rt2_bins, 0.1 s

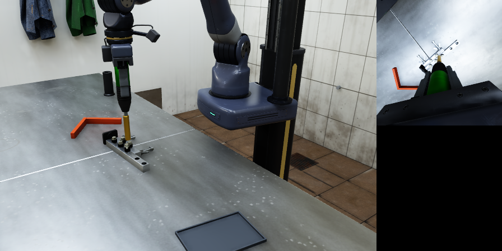R 524 262 956, -1 0 -100, 12 99 0, 36. Base. Camera 699 1122 1218, -35 -85 -39, -92 38 0

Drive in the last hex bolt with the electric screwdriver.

0 129 130 128 128 128 128 255 128 128 128
